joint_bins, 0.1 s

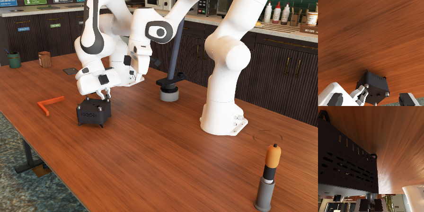R joints 23 10 22 148 105 23 -146, 363 -34 862, 0 62 -78, -100 0 -1, 8. L joints 31 -22 34 165 12 27 31, 256 40 955, 16 -7 -99, 38 93 0, 80. Camera 975 980 1368, -61 -66 -43, -74 67 1

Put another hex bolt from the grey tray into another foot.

128 128 128 128 128 128 128 20 128 128 128 128 128 128 128 254
